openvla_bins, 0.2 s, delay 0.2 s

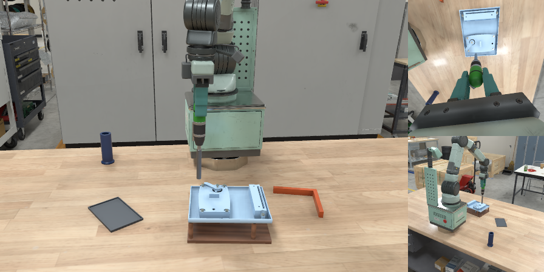R -10 -67 919, -3 94 35, 12 35 -93, 31. Camera 573, 1 -94 -35

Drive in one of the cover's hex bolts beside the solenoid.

127 132 136 128 128 128 1
